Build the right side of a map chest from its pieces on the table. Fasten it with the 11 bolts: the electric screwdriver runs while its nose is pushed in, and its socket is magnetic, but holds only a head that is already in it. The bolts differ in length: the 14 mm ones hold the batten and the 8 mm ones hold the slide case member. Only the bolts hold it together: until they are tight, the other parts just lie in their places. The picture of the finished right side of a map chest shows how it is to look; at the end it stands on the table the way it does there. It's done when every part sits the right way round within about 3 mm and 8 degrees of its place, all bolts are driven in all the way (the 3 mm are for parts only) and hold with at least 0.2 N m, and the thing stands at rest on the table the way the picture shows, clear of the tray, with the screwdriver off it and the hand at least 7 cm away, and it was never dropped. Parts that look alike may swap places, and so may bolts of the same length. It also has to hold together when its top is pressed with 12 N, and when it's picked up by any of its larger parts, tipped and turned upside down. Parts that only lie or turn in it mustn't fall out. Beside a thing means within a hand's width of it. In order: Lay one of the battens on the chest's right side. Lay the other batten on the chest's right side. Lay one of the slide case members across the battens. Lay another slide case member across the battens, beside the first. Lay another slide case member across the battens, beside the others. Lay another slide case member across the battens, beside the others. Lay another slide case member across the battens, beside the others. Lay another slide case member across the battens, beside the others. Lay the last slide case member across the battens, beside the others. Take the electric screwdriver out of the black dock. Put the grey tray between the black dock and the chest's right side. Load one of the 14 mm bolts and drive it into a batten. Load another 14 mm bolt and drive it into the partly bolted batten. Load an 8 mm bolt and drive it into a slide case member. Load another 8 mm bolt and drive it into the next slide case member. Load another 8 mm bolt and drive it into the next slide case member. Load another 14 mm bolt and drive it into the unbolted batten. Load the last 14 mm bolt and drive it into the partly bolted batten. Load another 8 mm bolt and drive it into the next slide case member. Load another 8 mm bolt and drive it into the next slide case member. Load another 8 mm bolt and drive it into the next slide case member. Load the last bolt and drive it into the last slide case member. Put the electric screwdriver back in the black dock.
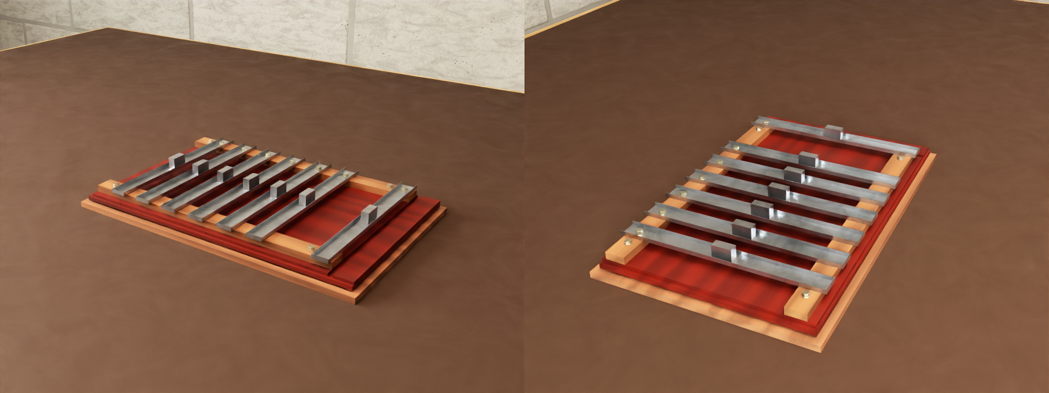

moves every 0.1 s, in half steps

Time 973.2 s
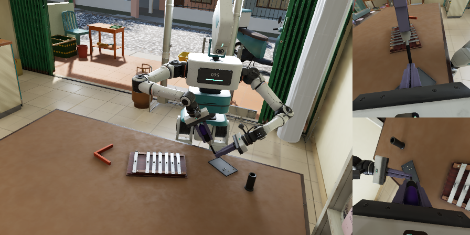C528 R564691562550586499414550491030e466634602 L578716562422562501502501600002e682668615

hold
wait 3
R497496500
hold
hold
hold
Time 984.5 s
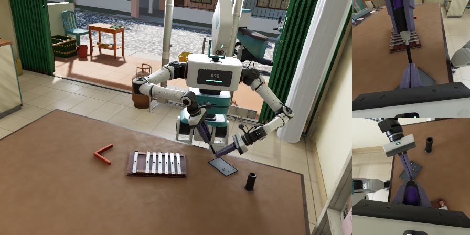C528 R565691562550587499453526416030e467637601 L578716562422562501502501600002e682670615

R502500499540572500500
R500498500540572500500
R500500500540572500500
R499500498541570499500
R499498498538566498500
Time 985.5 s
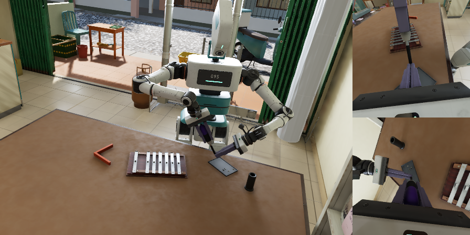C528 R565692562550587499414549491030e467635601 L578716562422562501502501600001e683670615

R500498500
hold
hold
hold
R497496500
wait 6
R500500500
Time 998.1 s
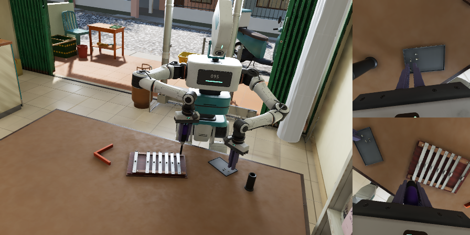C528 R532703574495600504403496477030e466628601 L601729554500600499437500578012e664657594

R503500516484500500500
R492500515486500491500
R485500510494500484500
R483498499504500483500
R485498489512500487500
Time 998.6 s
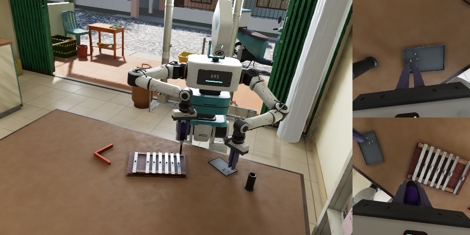C528 R530703577503600494403502477030e458629609 L601729554500600499437500578012e665657595

R495500485516500497500
R506500489511500506500
R509498498501500510500
R507498505494500508500
R502498506
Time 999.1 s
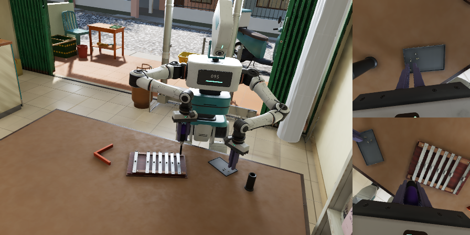C528 R531703575500600500403500477030e462628605 L602729554500600499437500578012e665657595

hold
hold
hold
hold
hold
hold
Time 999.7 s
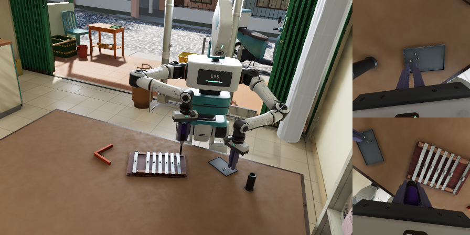C528 R531703575500600500403500477030e462628605 L601729554500600499437500578012e665657595

R498502501501500502500
R500506503
R500510503
R498510504
hold
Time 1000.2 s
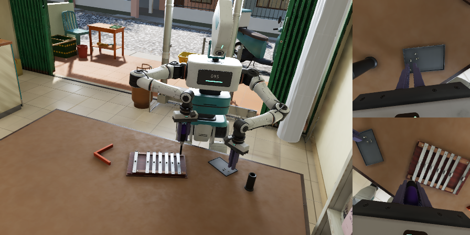C528 R531703575500600499403500477030e462629605 L601729554500600499437500578012e665656595

R500508503
R498508501
hold
hold
hold
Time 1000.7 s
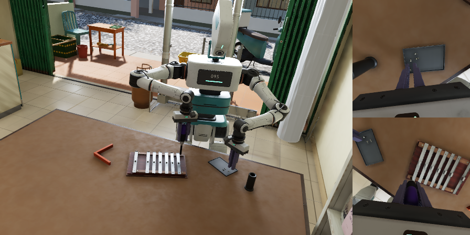C528 R531704575500600500403500477030e462629605 L601729554500600499437500578012e665657595

R500508503
hold
hold
hold
hold
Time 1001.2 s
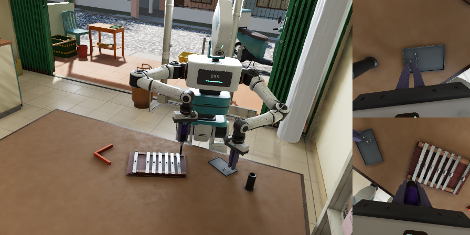C528 R531704575500600499403499477030e462629605 L601729554500600499437500578012e665657595

hold
hold
hold
hold
hold
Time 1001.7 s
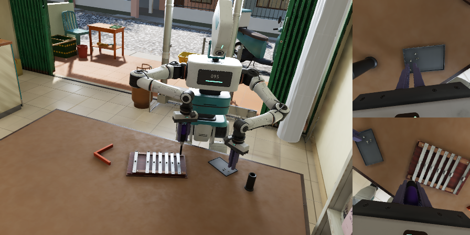C528 R531704575500600499403499477030e462629605 L601729554500600499437500578012e665657595

hold
hold
hold
R500500503
R500496503
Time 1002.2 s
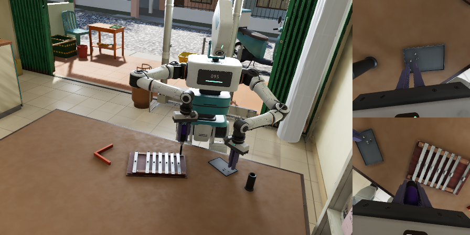C528 R531703575500600499403499477030e462629605 L601729554500600499437500578012e665657595

hold
hold
hold
hold
hold
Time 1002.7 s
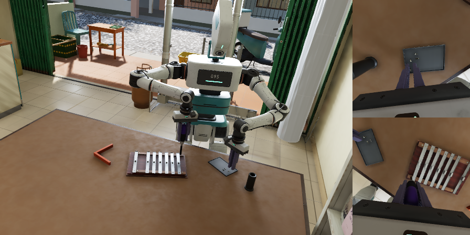C528 R531703575500600499403499477030e462629605 L601729554500600499437500578012e665657595

hold
hold
hold
hold
hold
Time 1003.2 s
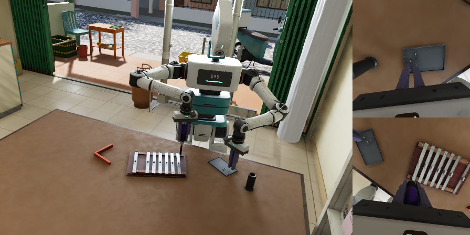C528 R531703575499600499403499477030e462629605 L601729554500600499437500578012e665657595

hold
hold
hold
hold
R498502501
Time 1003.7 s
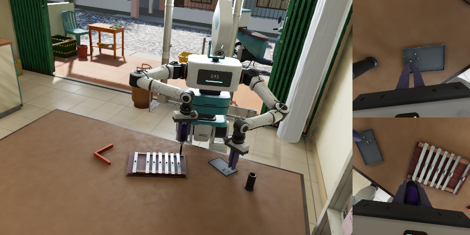C528 R531703575499600499403499477030e462629605 L601729554500600499437500578012e665657595

R500506503
R500510503
hold
R500508503
hold
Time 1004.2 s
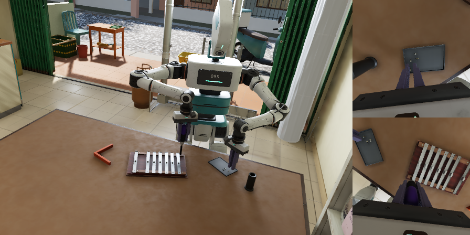C528 R531704575499600499403499477030e462629605 L601729554500600499437500578012e665657595

hold
hold
hold
hold
R497508503
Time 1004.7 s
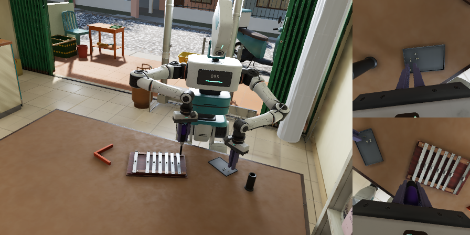C528 R531704575499600499403499477030e462629605 L601729554500600499437500578012e665657595

hold
hold
hold
hold
R500506503
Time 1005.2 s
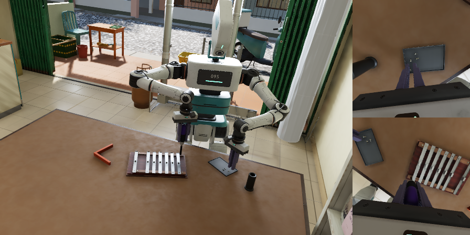C528 R531704575500600499403500477030e462629605 L601729554500600499437500578012e665657595

R500508503
hold
hold
hold
hold
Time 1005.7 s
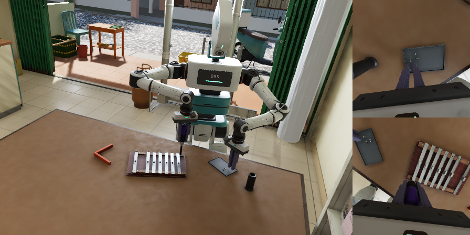C528 R531704575499600499403499477030e462629605 L601729554500600499437500578012e665657595

hold
hold
hold
R500508503
hold
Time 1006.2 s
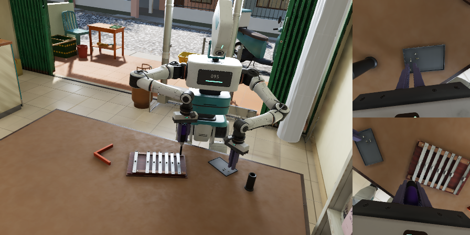C528 R531705575499600499403499477030e462629605 L601729554500600499437500578012e665657595

hold
hold
R497506503
hold
hold
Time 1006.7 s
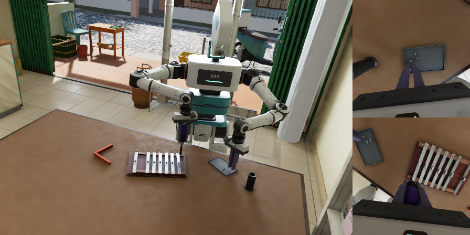C528 R531705575500600499403500477030e462629605 L601729554500600499437500578012e665657595

hold
hold
hold
hold
hold
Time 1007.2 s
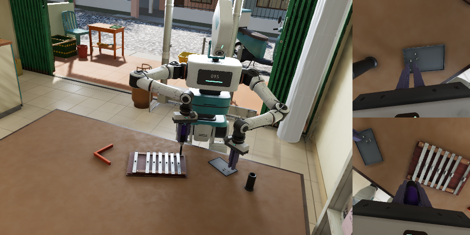C528 R531705575500600499403500477030e462629605 L601729554500600499437500578012e665657595

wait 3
R498504501
R499500498
R499498498
R499498498
R499498493508500501500
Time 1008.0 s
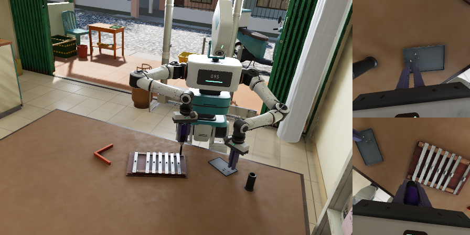C528 R531704575500600501403500477030e462629605 L601729554500600499437500578012e665657595

R500500479523500502500e530496477
R502500472532500504500
R502502472535500504500
R502502472532500504500
R500504473531500502500
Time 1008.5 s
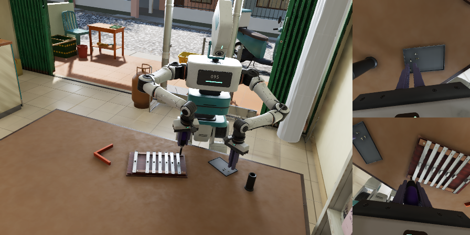C528 R531705568498595533403506478030e474631596 L601729554500600499437500578012e665657594

R503500479523500502500 L500500500
R502494487
R499484493
R498474494
R500464494
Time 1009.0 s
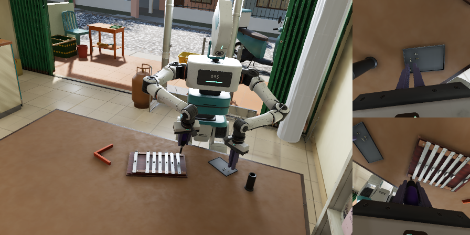C528 R531701565498592539403506478030e481631593 L601729554500600499437500578012e665657594

R503456497
R503464500
R500482500
hold
hold
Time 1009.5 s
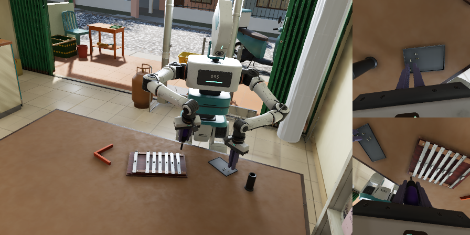C528 R531696565498592539403507478030e481628593 L601729554500600499437500578012e665657594

hold
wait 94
L497502497500508500500
L492506494500520500500
L491510492500522500500
L492512494500516500500
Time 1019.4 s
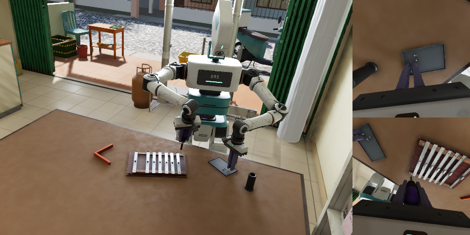C528 R531696565498592539403506478030e481628593 L600731553500600500446500584012e663657594

L496512495500510500500
L499512498
L500510500
hold
hold
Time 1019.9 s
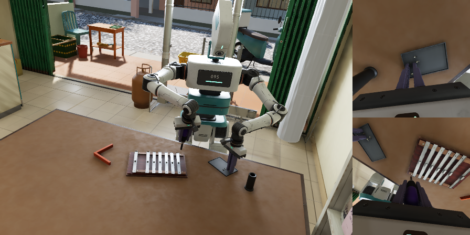C528 R531696565498592539403506478030e481628593 L600733552500600500450500587012e662658594

L500500500500500500497
hold
hold
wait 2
L500500500500500500497
hold
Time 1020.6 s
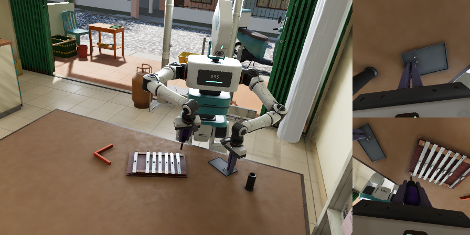C528 R531696565498592539403506478030e481628593 L600733552500600500450500587006e662658594

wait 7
L500498500
L500490500
L497484503500498500500
L489488515500488500500
L480496528500480500500
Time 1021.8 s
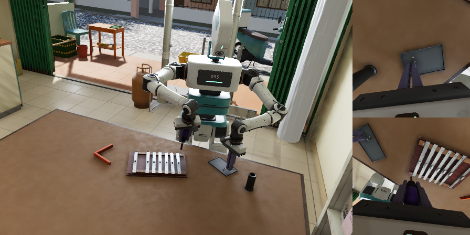C528 R531696565498592539403506479030e481628593 L598731554500600500445500584006e662657593

L475500535500478500500
L474500534500478500500
L475500532500478500500
L478502530500480500500
L487510519500488500500
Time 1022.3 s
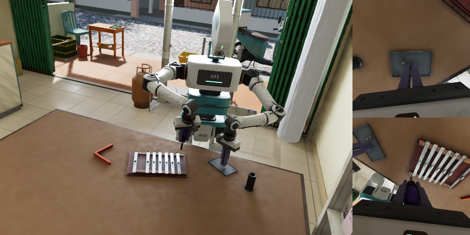C528 R531696565498592539403506479030e481628593 L591731563500600499430501571006e660660594

L497516505
hold
L500504500500500500507
hold
hold
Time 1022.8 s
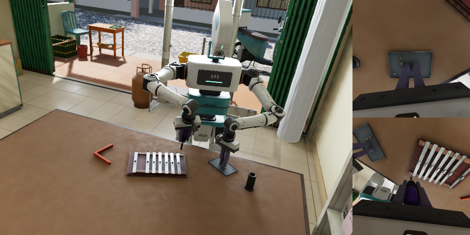C528 R531696565498592539403506478030e481628593 L591733563500600499429501571013e660661594

hold
L501498502
L500492500
L500486500
L500484500
L500484500
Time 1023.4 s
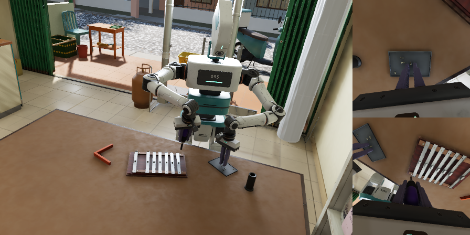C528 R531696565498592539403506479030e481628593 L591731563500600499429501571013e660660594

L500490500
hold
hold
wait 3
L500500500500502500497
L499500498500520500496
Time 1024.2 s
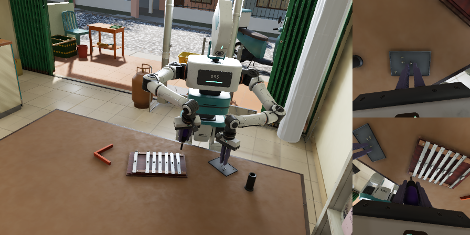C528 R531696565498592539403506478030e481628593 L591730563500600499430501571013e660659594

L497500497500542500508
L495500497500558500500
L495500497500568500500
L496500495500572500500
L496498495500572500500
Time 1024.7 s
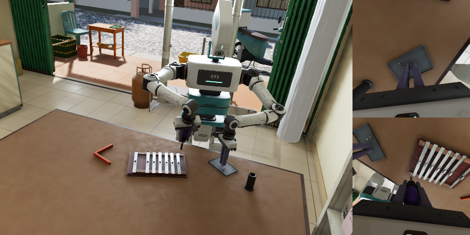C528 R531696565498592539403506478030e481628593 L590730562500600499477501597011e659657592

L495500497500572500500
L495500497500574500500
L496500495500574500503
L496498495500572500500
L497498497500572500500
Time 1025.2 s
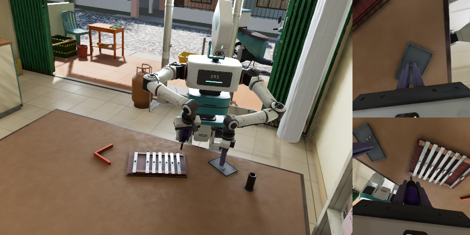C528 R531696565498592539403506478030e481628593 L589730561499600500545501589011e658654591

L496500495500572500500
L496500495500572500503
L495500497500574500497
L495500497500574500500
L496500495500572500500
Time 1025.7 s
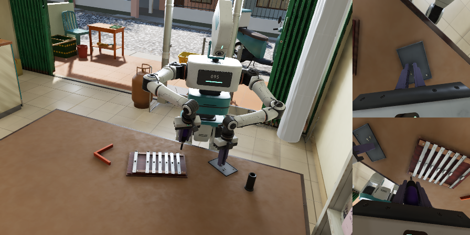C528 R531696565498592539403506478030e481628593 L587730560499600500592501540011e656651589

L496500495500572500500
L495500494500574500500
L495498494500574500500
L496498495500572500500
L497500497500570500503
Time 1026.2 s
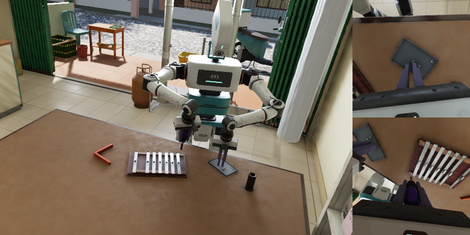C528 R531696565498592539403506478030e481628593 L586729559500600501596501472011e654649588

L497500497500568500500
L496498495499560498500
L497498497499548498500
L499500498500528500503
L500502500500510500497
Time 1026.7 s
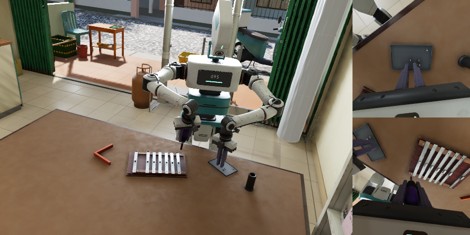C528 R531696565498592539403506478030e481628593 L586729558500600501571500430014e653647587

hold
hold
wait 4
L500498500500500500503
hold
hold
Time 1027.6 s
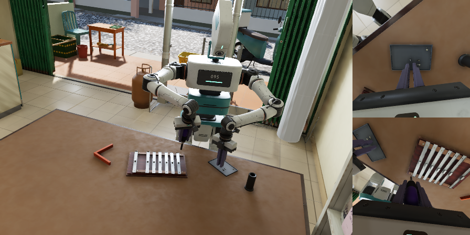C528 R531696565498592539403506479030e481628593 L586729558501600501571500429012e653647587

L500500500500500500497
L500500500500500500497
hold
hold
L500500500500500500508
hold
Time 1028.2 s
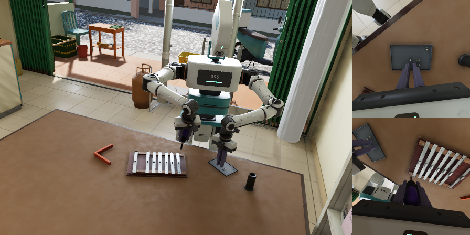C528 R531696565498592539403506479030e481628593 L586729558501600501571500429012e653647587

L500500500500500500497
hold
hold
L500500500500500500508
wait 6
L503502503
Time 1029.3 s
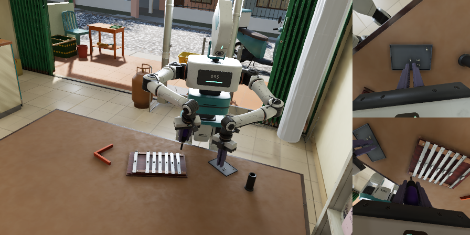C528 R531696565498592539403506478030e481628593 L586729558501600501571500429010e653647587

L507506508
L508510509
L507512508
L504514505
L501514502
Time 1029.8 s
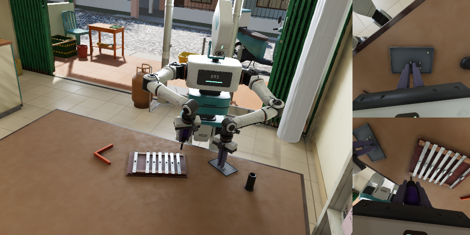C528 R531696565498592539403506479030e481628593 L587732560501600501571500429010e654648588

L502510499
hold
L500502500
L500502500500500500497
hold
hold
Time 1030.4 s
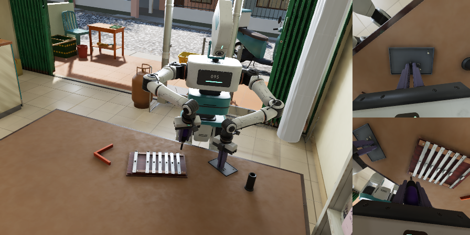C528 R531696565498592539403506478030e481628593 L587733560501600501571500429009e654649588

hold
L501502502500500500497
hold
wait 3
L501502502500500500508
hold
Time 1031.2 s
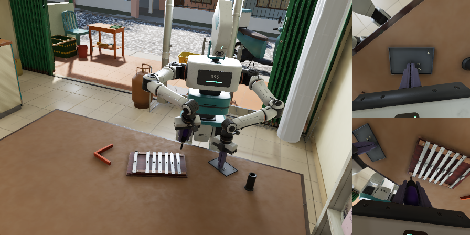C528 R531696565498592539403506479030e481628593 L587733560500600500571500429002e655649588

hold
hold
hold
hold
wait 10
R500494500 L500488500500500500490
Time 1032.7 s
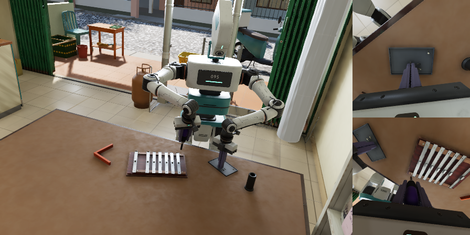C528 R531696565498592539403506479030e481628593 L587733560500600500571500429002e655649588

R500488500 L498466501
R501480502 L497448500501488504500
R503476500499500498500 L496444501504468510500
R513474499493504492500 L493458504503452516500
R528474499488510486500 L491478502504442520500
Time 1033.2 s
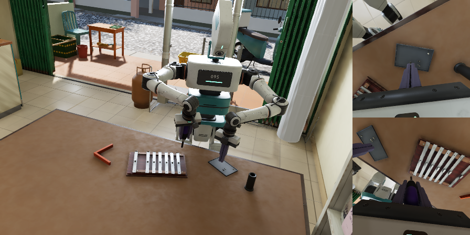C528 R532691565500593537402508479030e479626594 L586722560493600501584506446002e660645589

R538476498486514481500 L490494504508436522500
R544482499484516479500 L490496504511434522500
R547486499483516478500 L490496504514436522500
R547486499483516478500 L491496502517436522500
R547484499485516476500 L491496502518436521500
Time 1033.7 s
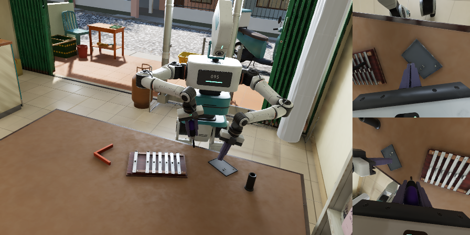C528 R544686564523595520404525491030e471626599 L584720561472596501596528506002e669650594

R546482498486516475500 L491494502521438521500
R544484499486516475500 L490494504524440522500
R545486500486516475500e472506522 L491494502527440522500
R543494500489514478500 L491494502530440522500e525514523
R538504498491510484500 L491492502532442522500
